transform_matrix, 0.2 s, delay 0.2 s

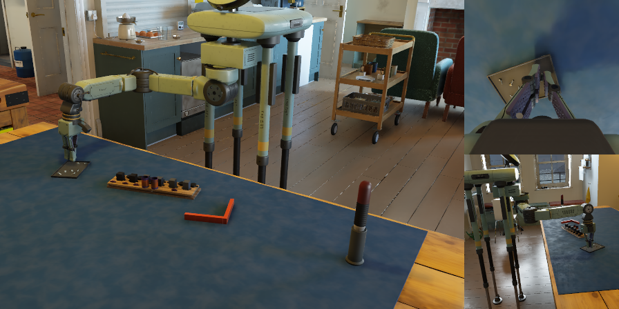R 670 -388 41, 5 -9 -99, -99 -15 -4, 6. Base. Camera 1723 987 707, -79 -49 -37, -53 85 2
matrix: 0.151 -0.987 0.051 0.670 -0.984 -0.155 -0.088 -0.388 0.095 -0.037 -0.995 0.041; gripper: 0.006
base: 0.000 0.000 0.000

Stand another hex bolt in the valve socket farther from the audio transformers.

matrix: -0.041 -0.998 0.044 0.673 -0.996 0.038 -0.075 -0.339 0.074 -0.047 -0.996 0.092
